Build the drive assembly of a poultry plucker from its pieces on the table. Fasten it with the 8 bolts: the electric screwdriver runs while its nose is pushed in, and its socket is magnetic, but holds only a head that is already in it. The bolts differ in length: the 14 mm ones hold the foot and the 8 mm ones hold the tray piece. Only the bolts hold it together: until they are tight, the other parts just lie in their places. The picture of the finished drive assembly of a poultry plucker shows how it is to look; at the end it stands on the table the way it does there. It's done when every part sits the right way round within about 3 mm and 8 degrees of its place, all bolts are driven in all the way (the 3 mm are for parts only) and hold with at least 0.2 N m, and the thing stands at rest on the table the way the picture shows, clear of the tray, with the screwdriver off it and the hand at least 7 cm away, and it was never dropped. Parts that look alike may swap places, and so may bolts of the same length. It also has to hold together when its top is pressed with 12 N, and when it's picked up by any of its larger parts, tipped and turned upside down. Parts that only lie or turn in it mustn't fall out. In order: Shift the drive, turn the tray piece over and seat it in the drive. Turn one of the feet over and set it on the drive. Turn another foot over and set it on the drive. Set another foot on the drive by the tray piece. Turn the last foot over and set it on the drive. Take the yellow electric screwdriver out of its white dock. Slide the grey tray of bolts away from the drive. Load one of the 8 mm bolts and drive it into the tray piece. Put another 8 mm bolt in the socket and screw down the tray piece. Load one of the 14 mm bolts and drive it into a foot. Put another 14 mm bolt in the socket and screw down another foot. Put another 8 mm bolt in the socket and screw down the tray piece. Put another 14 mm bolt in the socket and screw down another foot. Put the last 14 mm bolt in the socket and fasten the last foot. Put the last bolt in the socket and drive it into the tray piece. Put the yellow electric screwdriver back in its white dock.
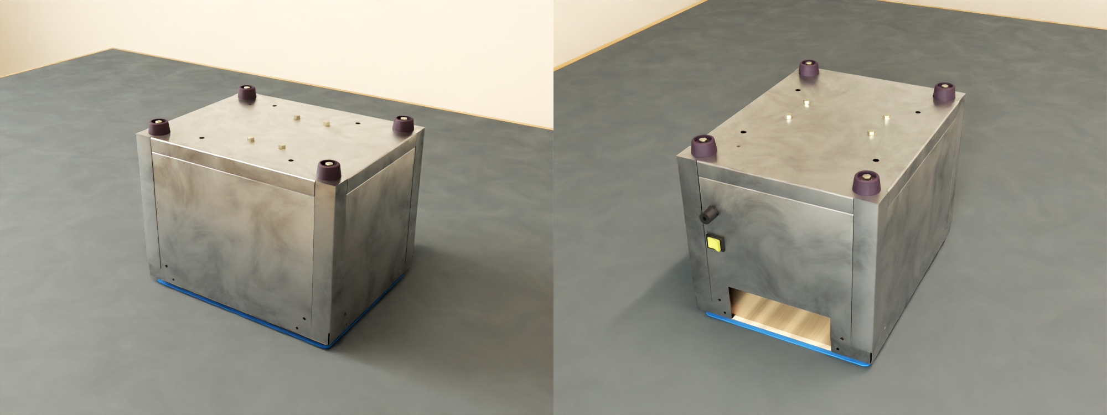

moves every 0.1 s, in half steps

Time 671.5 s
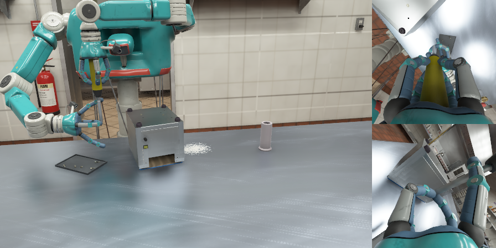C520 R428587490599504514514480403000t500495611i579500620m500505611r421500620e332564537 L428550490500600500545500411025t500519622i519500623m500480622r481500623e490497525

Lt499474483i462498470m496538471r539498469
Ri498500501 Lt499474483i462498470m496538471r539498469
Ri498500501r502500501 Lt499474483i462498470m496538471r539498469
Lt499474483i462498470m496538471r539498469
Lt499474483i462498470m496538471r539498469
Lt499474483i462498470m496538471r539498469
Lt499474483i462498470m496538471r539498469
Lt499474483i462498470m496538471r539498469
Lt499474483i462498470m496538471r539498469
Lt499474483i462498470m496538471r539498469
Lt499474483i462498470m496538471r539498469
Lt499474483i462498470m496538471r539498469
Lt499474483i462498470m496538471r539498469
Lt499474483i462498470m496538471r539498469
Lt499474483i462498470m496537471r539498469
Lt499474483i462498470m496537471r539498469
Lt499474483i462498470m496537471r539498469
Lt499474483i462498470m496538471r539498469
Lt499474483i462498470m496537471r539498469
Rm500486486 Lt499474483i462498470m496537471r539498469
Lt499474483i462498470m496537471r539498469
Lt499474483i462498470m496537471r539498469
Lt499474483i462498470m496537471r539498469
Lt499474483i462498470m496537471r539498469
Lt499474483i462498470m496537471r539498469
Lt499474483i462498470m496537471r539498469
Lt499474483i462498470m496537471r539498469
Lt499474483i462498470m496537471r539498469
Lt499474483i462498470m496537471r539498469
Lt499474483i462498470m496537472r539498469
Lt499474483i462498470m496537472r539498469
Rm500487488 Lt499474483i462498470m496537471r539498469
Rt500502499m500494495 Lt499474483i462498470m496537471r539498469
Rt500499500m500501500 Lt499474483i462498470m496537472r539498469
